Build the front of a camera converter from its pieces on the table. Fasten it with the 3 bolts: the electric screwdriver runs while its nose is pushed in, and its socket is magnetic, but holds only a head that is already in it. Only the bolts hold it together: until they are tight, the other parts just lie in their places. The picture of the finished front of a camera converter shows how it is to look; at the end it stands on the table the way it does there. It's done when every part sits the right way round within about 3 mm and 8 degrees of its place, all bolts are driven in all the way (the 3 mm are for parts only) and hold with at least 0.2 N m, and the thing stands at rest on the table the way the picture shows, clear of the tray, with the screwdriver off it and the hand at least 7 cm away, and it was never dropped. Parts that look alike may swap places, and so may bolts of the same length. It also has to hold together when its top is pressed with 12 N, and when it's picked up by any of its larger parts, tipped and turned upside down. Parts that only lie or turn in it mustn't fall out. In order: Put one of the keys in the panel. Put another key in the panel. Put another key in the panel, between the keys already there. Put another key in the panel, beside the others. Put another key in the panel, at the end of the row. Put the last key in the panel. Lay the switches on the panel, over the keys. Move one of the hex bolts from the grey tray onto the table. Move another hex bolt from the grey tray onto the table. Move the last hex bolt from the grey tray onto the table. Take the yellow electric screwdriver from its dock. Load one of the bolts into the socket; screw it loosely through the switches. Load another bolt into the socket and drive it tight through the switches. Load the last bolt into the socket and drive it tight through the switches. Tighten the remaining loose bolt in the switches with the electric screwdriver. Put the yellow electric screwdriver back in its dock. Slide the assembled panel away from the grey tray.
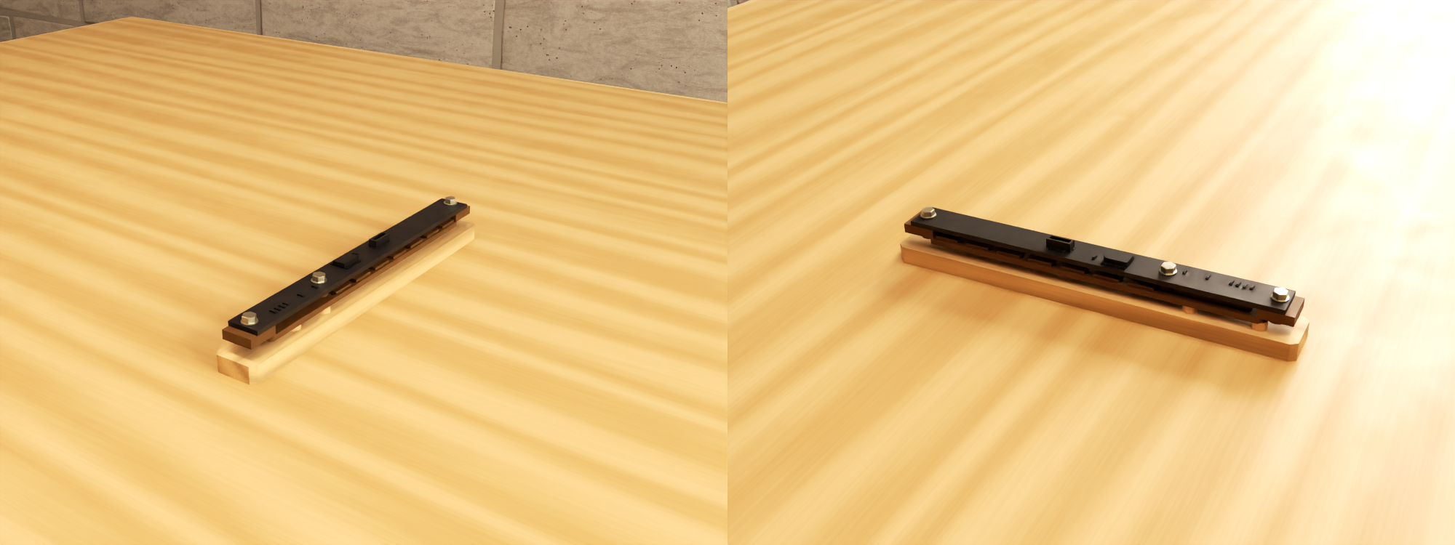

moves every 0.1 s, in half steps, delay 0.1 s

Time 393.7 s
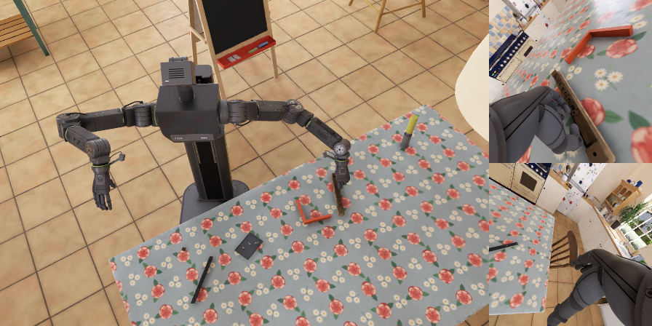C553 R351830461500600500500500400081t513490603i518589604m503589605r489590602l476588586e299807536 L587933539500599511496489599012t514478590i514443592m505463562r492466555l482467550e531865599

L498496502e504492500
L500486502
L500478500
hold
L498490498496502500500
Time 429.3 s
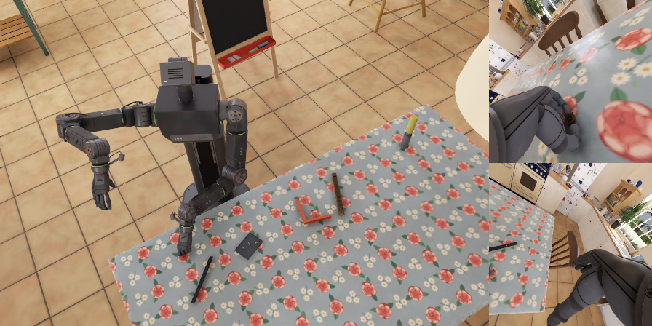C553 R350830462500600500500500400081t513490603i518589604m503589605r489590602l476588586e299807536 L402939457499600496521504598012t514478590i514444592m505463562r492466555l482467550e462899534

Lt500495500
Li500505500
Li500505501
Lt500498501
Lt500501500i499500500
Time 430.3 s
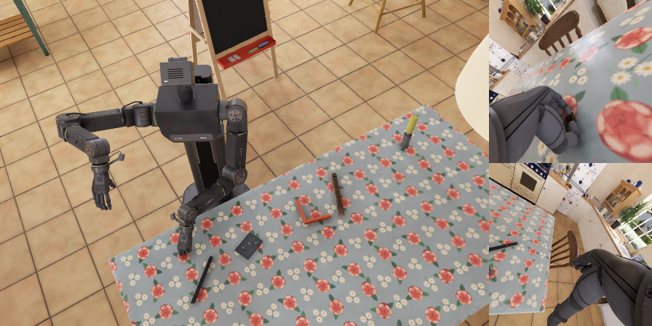C553 R350830462500600500500500400081t513490603i518589604m503589605r489590602l476588586e299807536 L402940457499600496521504598005t515474589i516450590m505463559r492466553l482467548e462899534

Lt500497500r500500498
Li500505499m500500497r500500498l500500498
Lr500500498l500500498
Lm501500498r500500498
Lm501500498r500500498l500499498
Lr500499498
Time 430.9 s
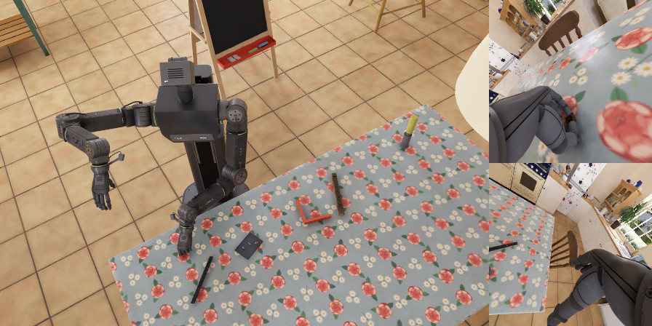C553 R350830462500600500500500400081t513490603i518589604m503589605r489590602l476588586e299807536 L402940457499600496521504598005t514474589i515450591m505463555r492466549l482467544e462899534

Lm500499498
Ll500499499
L504492502r499499499
L502474502
L506444502
L512420504t501495498i501505498r500499500e515492482
L536420511
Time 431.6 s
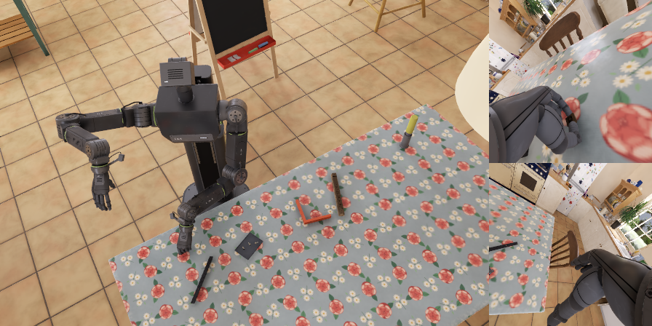C553 R350830461500600500500500400081t513490603i518589604m503589605r489590602l476588586e299807536 L402936457499600496521504598005t514474590i515451591m506462552r491465547l482465543e463899534

L561436518500498500500e558498496
L585458523500496500500e590494497
L599476527e612488498
L605486527502496500500
L607488528502496500500
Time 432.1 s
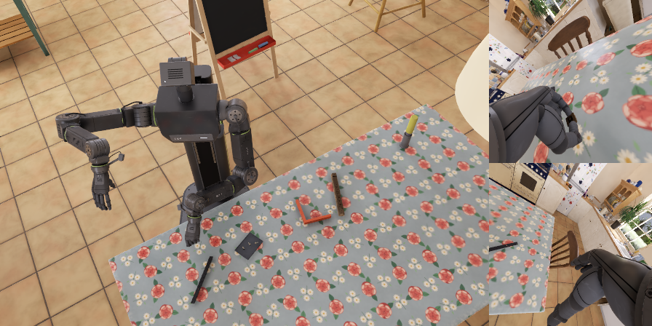C553 R350830461500600500500500400081t513490603i518589604m503589605r489590602l476588586e299807536 L416923460499600495520505598005t515474590i515451592m506462552r492464547l482465543e478898533

L605490527502494500500
L603492529e585488539
L603490529500496500500
L603488529500496500500
L603490529500494500500
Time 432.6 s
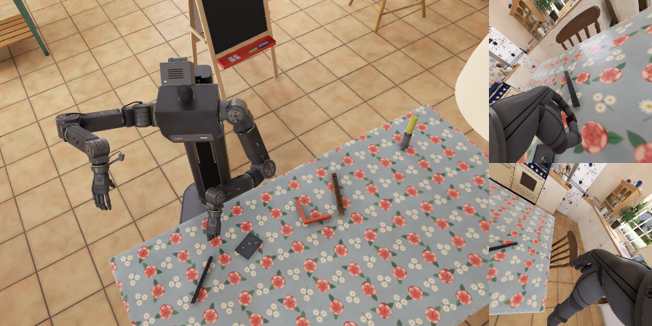C553 R350830462500600500500500400081t513490603i518589604m503589605r489590602l476588586e299807536 L436921465499600496517504598005t515474590i515451592m506462552r492464547l482465543e498896540

L603490527
L603488527500496498500
L603486527500496498500
L601486527
L601488527502494500500e577440547
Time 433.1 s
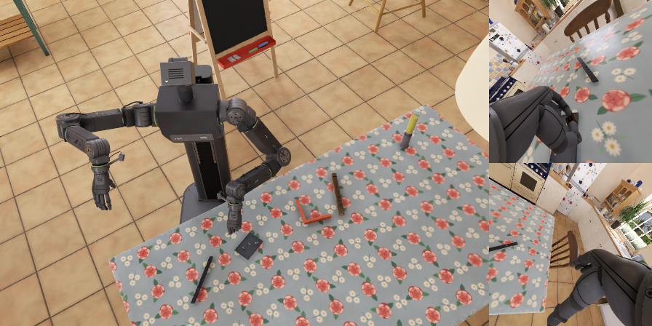C553 R351830461500600500500500400081t513490603i518589604m503589605r489590602l476588586e299807536 L461919471499600495513505599005t515474590i515451592m506462552r492464547l482465543e516889551

L601490529
L601492529500494500500e566434554
L603494531
L603496531500496498500i501505498e554426556
L603500529500496498500
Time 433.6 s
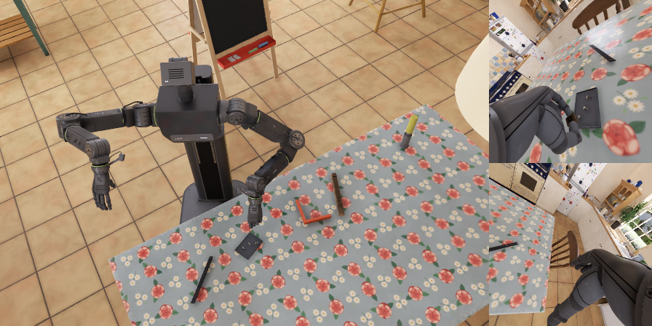C553 R351830461500600500500500400081t513490603i518589604m503589605r489590602l476588586e299807536 L484917477499600496510504599005t515474590i515451592m506462552r492464547l482465543e532875563

L603504529500494500500
L601506527500494500500
L601506527
L597508527500496498500
L597510529500496498500
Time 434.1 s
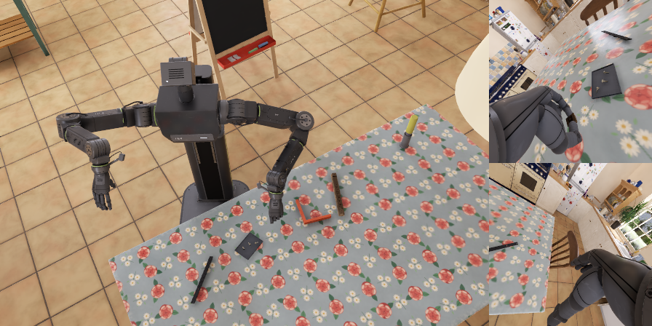C553 R351830461500600500500500400081t513490603i518589604m503589605r489590602l476588586e299807536 L507918483499600496506504600005t515474590i516451592m506462552r492464547l482465543e542855574

L599512531500494498500
L601512533e490506550
L601514531500494498500e482528549
L601516529e481534541
L599516527500494500500e485526528
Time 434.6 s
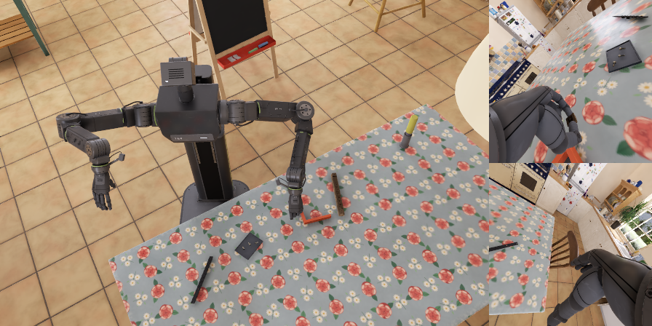C553 R351830462500600500500500400081t513490603i518589604m503589605r489590602l476588586e299807536 L529920489499600495503505600005t515474590i516451592m506462552r492464547l482465543e542852584

L599516527e487524520
L599516527500494498500
L599516527
L599514527500496498500
L599514527500496498500t500495499
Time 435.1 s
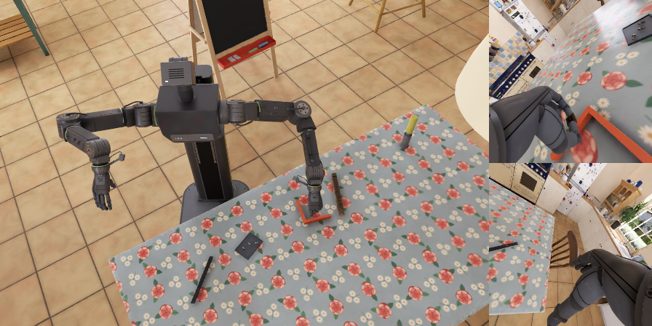C553 R351830461500600500500500400081t513490603i518589604m503589605r489590602l476588586e299807536 L552924495499600496499504600005t515474590i516451592m506462552r492464547l482465543e539856588

L599514529500494498500
L599514529500494498500
L595514529i501506497
L591514527500496498500
L571512522t501495498
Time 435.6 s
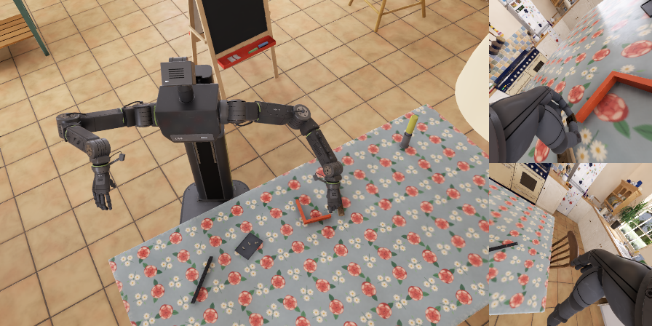C553 R351830462500600500500500400081t513490603i518589604m503589605r489590602l476588586e299807536 L574928500499600495496505600005t514474590i516451592m506462552r492464547l482465543e538861585

L552508516
L532504511502498498500
L522502509
L512500506
hold
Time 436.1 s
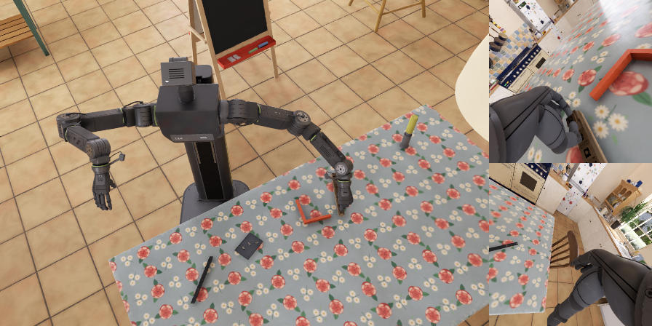C553 R351830461500600500500500400081t513490603i518589604m503589605r489590602l476588586e299807536 L586930504500600496494504600005t515474590i516451592m506462552r492464547l482465543e538864579

L502498502
hold
hold
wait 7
Li500505497
hold
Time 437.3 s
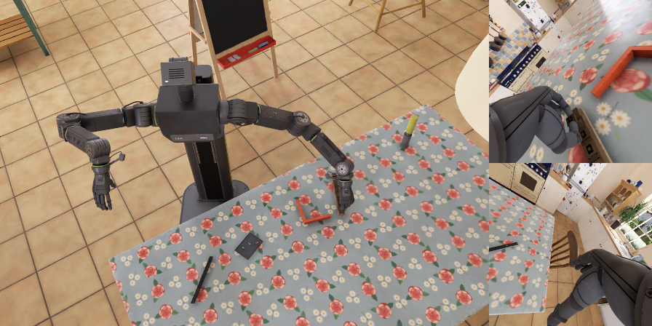C553 R351830461500600500500500400081t513490603i518589604m503589605r489590602l476588586e299807536 L587930504500600496494504600005t515474590i516451592m506462552r492464547l482465543e538864578

hold
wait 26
L498500502
L498506500
L500512498
L500514496
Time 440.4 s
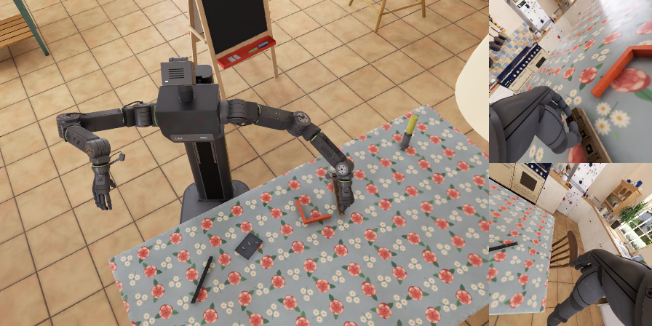C553 R351830461500600500500500400081t513490603i518589604m503589605r489590602l476588586e299807536 L587930504500600496494504600005t515474590i515451592m506462552r492464547l482465543e538864578

L500514498
hold
L498504502
hold
hold
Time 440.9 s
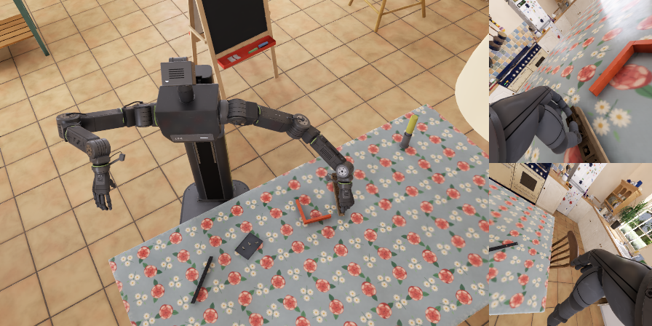C553 R351830461500600500500500400081t513490603i518589604m503589605r489590602l476588586e299807536 L587933503500600496494504600005t515474590i515451592m506462552r492464547l482465543e537866576

hold
Li501505498
hold
hold
hold
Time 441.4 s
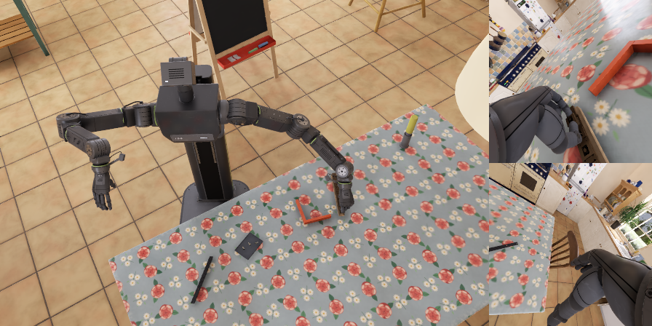C553 R351830461500600500500500400081t513490603i518589604m503589605r489590602l476588586e299807536 L587933503500600496494504600005t515474590i515451592m506462552r492464547l482465543e537866576

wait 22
L500498502
L500496502
hold
L500496504
L502498504t500494497
L500498502
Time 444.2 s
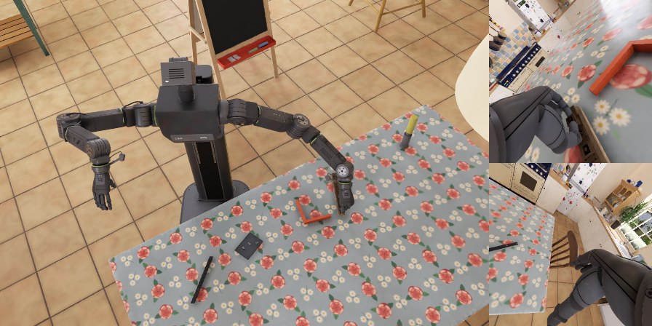C553 R351830461500600500500500400081t513490603i518589604m503589605r489590602l476588586e299807536 L587933503500600496494504600005t515474590i515451592m506462552r492464547l482465543e537866576

hold
hold
Lt501495498
hold
hold
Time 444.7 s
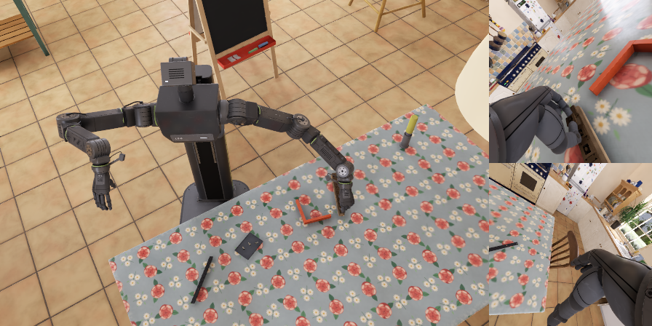C553 R351830461500600500500500400081t513490603i518589604m503589605r489590602l476588586e299807536 L587933503500600496494504600004t514474590i515451592m506462552r492464547l482465543e537866576

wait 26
L498498502
hold
hold
hold
L498498502
hold
hold
Li501505497
hold
hold
hold
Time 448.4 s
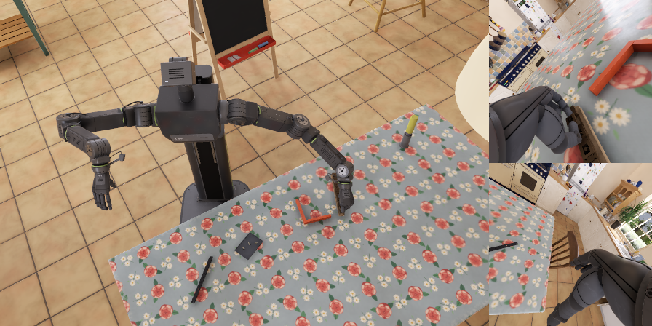C553 R351830461500600500500500400081t513490603i518589604m503589605r489590602l476588586e299807536 L587933503500600496494504600005t514474590i515451592m506462552r492464547l482465543e537866576

hold
hold
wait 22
Lt500498499i500502499
Lt500501500i500499500
hold
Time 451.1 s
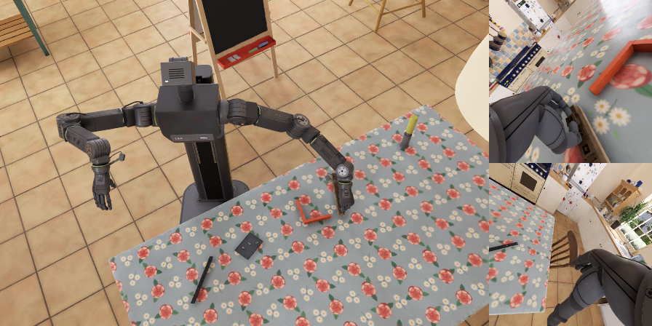C553 R351830461500600500500500400081t513490603i518589604m503589605r489590602l476588586e299807536 L587933503500600496494504600005t514474590i515451592m506462552r492464547l482465543e537866576

Lt500502500i500498500
Lt500503500i500498500
Lt500504500i500497499
Lt500502500i500496500m500500502r500501501l500501501
Lt500499500i499497500m500501505r500501504l501502502
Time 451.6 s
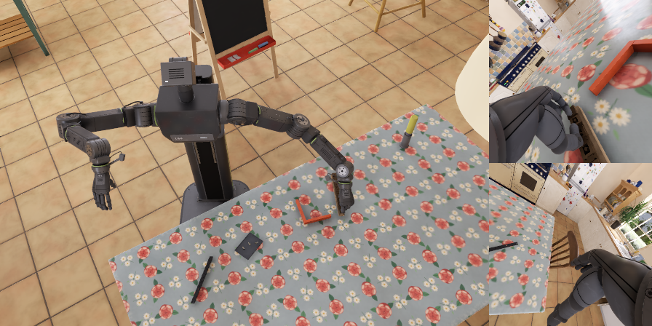C553 R351830461500600500500500400081t513490603i518589604m503589605r489590602l476588586e299807536 L587933503500600496494504600011t514478590i515447591m506462552r492464547l482465543e537866576

Lr500501503l500501504
Lm500500505r500501506l500501503
Lm500500505r500501504
Lr500501504l500500501
Lm500500503r500500502l500500501
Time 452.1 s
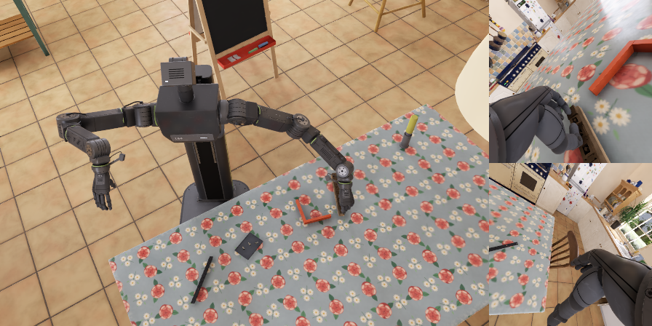C553 R351830461500600500500500400081t513490603i518589604m503589605r489590602l476588586e299807536 L587933503500600496494504600010t514477590i514445592m506463560r492466554l482467547e537866576

Ll500500501
Ll500500501
Ll500500501
Ll501500501
Ll501500501
Ll500500501
Ll500500502
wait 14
L502488500
L508474498t500501500i500499500
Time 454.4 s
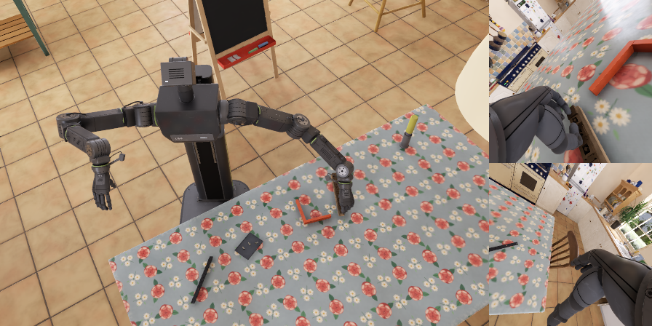C553 R351830461500600500500500400081t513490603i518589604m503589605r489590602l476588586e299807536 L587933503500600496494504600010t514476590i514445592m506463562r492466555l482467550e537866576

L526470491498500500500t500502500i500498500
L549476482
L557484476
L551490478
L530494487
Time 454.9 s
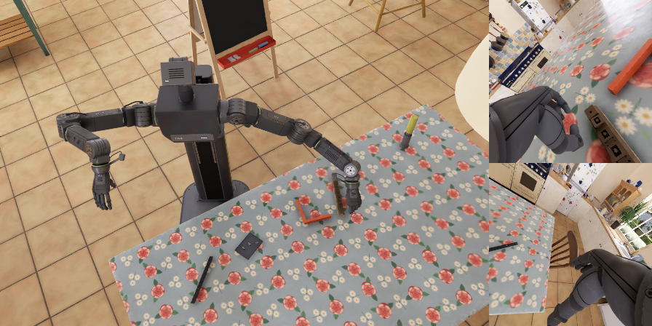C553 R351829462500600500500500400081t513490603i518589604m503589605r489590602l476588586e299807536 L594929500500600495494505600013t514478590i514443592m506463562r492466555l482467550e538864566

hold
hold
L500498502
hold
hold
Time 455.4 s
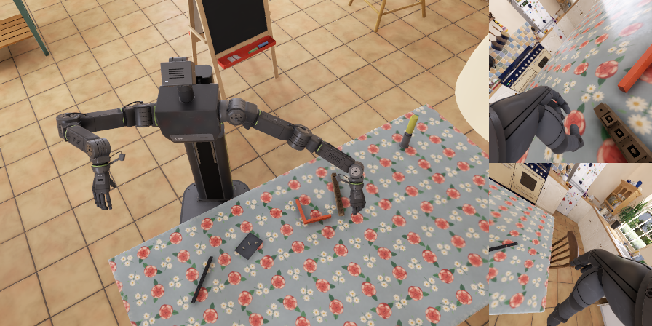C553 R351829462500600500500500400081t513490603i518589604m503589605r489590602l476588586e299807536 L598928498500600495494505600013t514478590i514443592m506463562r492466555l482467550e538863557

hold
hold
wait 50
L496498502498500500500
L486498502496500500500
L474500501492500500500
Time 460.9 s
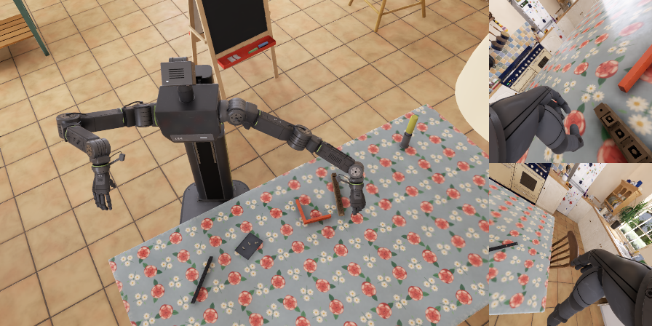C553 R351830461500600500500500400081t513490603i518589604m503589605r489590602l476588586e299807536 L598928498500600495494505600013t514478590i514443592m506463562r492466555l482467550e538863557

L458504501486502500500
L450506502484502499500e495516578
L458508503486502500500
L470512503490502500500
L484514499
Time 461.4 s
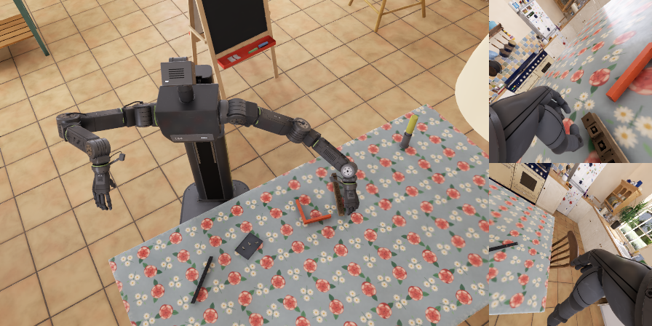C553 R351829462500600500500500400081t513490603i518589604m503589605r489590602l476588586e299807536 L591930498501599487495513599013t514478590i514443592m506463562r492466555l482467550e537866571

L492512500
L496510500
L496510502
L498508504
L498508504t500500501
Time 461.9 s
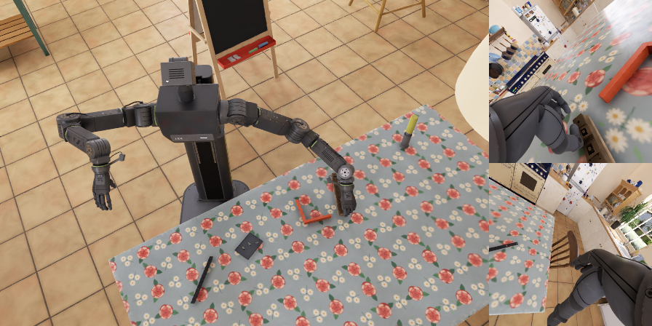C553 R351830461500600500500500400081t513490603i518589604m503589605r489590602l476588586e299807536 L589932497500599484496516599013t514478590i514443592m506463562r492466555l482467550e536869571

L500508502
L500506502
L500496502
L498486500t501502503
L498486500
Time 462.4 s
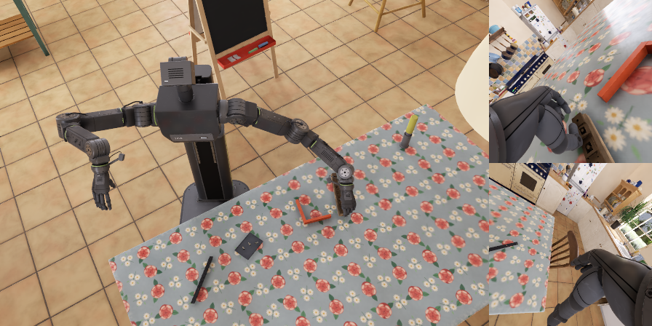C553 R351830462500600500500500400081t513490603i518589604m503589605r489590602l476588586e299807536 L589933498501599485496515599011t514477589i514443592m506463562r492466555l482467550e536869571

L496488502
L484492501t500500499
L474496501
L476502499
L486506502
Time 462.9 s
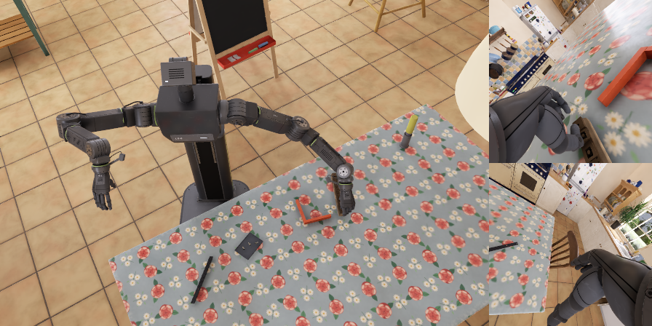C553 R351830462500600500500500400081t513490603i518589604m503589605r489590602l476588586e299807536 L587931497501599485496515599013t515478591i514443592m506463562r492466555l482467550e536868575

L496508502
L498508502
L500508502
L500508502
hold
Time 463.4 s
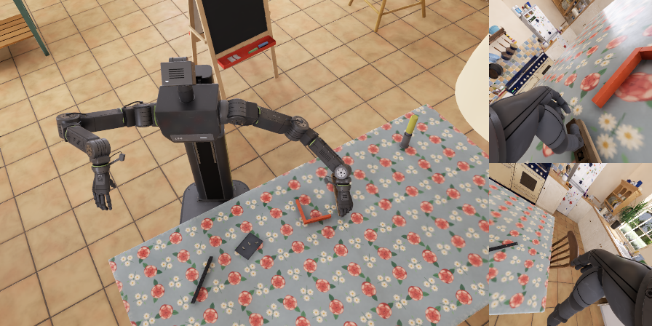C553 R351830461500600500500500400081t513490603i518589604m503589605r489590602l476588586e299807536 L585933497500599484496516599012t515478590i514443592m506463562r492466555l482467550e536869575

Lt499501501
L500494502
L500486502t499501502
L500484502
L500488506502500500500
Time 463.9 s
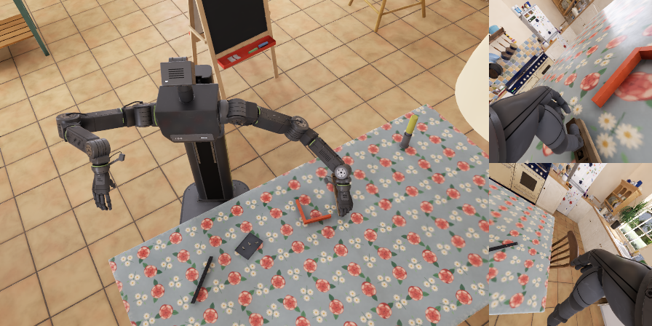C553 R351830461500600500500500400081t513490603i518589604m503589605r489590602l476588586e299807536 L585932498500599485496515599013t514478590i514443592m506463562r492466555l482467550e536869575

L509492522512500500500
L517494537520500501500t501500499
L517496535518500501500
hold
hold
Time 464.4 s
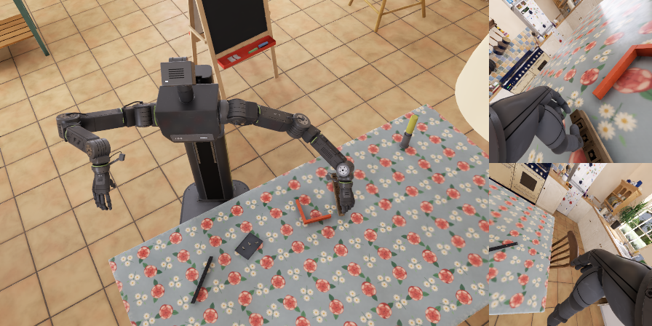C553 R351830461500600500500500400081t513490603i518589604m503589605r489590602l476588586e299807536 L588931502500600493496507600013t514478590i514443592m506463562r492466555l482467550e538865576

hold
L498498502
hold
hold
hold
hold
hold
hold
L498498502
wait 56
L502488500
L506476498
L524476489
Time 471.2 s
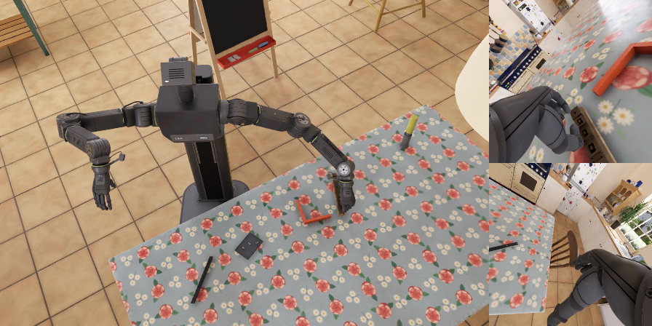C553 R351830461500600500500500400081t513490603i518589604m503589605r489590602l476588586e299807536 L588931503500600495496505600013t515478590i514443592m506463562r492466555l482467550e538864576

L543486479
L549496476
L543500477
L527500485502500498500
hold
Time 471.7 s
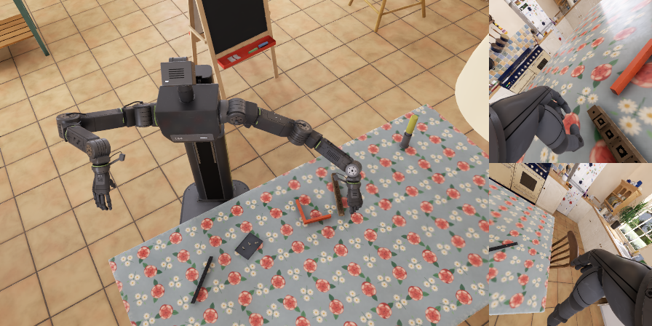C553 R351830461500600500500500400081t513490603i518589604m503589605r489590602l476588586e299807536 L595928499500600494496506600013t515478590i514443592m506463562r492466555l482467550e538864562

hold
hold
hold
hold
hold
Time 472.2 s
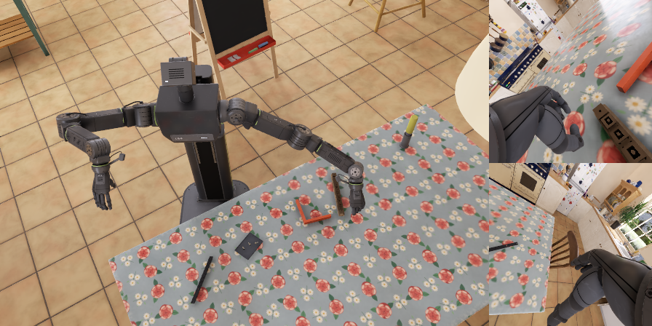C553 R351829462500600500500500400081t513490603i518589604m503589605r489590602l476588586e299807536 L598928498500600495496505600013t515478590i514443592m506463562r492466555l482467550e538863557

hold
hold
hold
L498496502
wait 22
L494498502498500500500
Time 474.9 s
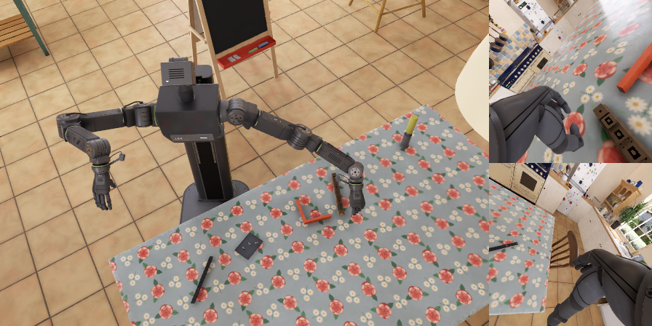C553 R351830461500600500500500400081t513490603i518589604m503589605r489590602l476588586e299807536 L598928498501600495496505600013t515478590i514443592m506463562r492466555l482467550e538863557

L484500501494500500500
L468502503490500500500
L454502504486500500500e499510582
L450504504484500499500
L460508505488500502500
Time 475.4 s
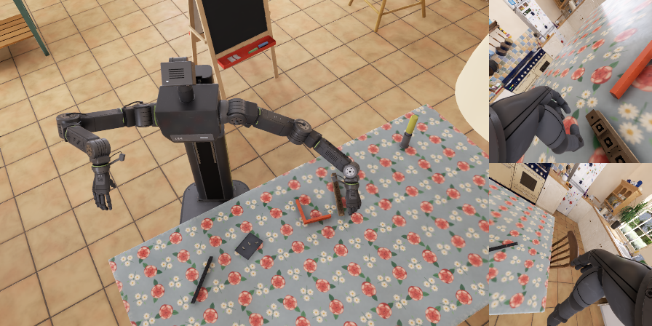C553 R351829461500600500500500400081t513490603i518589604m503589605r489590602l476588586e299807536 L592929498501599490496511599013t515478590i514443592m506463562r492466555l482467550e538865567

L476514503492500502500
L490514502
L496512500
L498508502
L500508502
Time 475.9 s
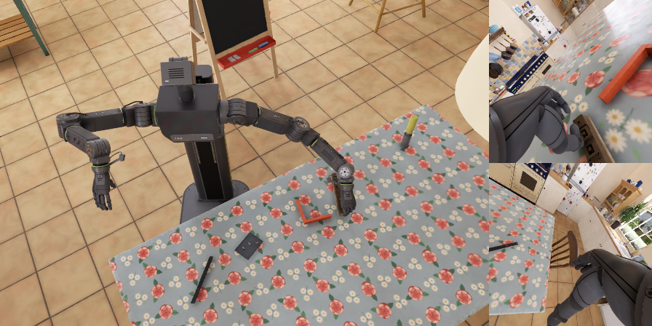C553 R351830461500600500500500400081t513490603i518589604m503589605r489590602l476588586e299807536 L588932498500599485496515599013t515478590i514443592m506463562r492466555l482467550e537867572

L500508502
L500506500
hold
L498498502
L498488502t499500501
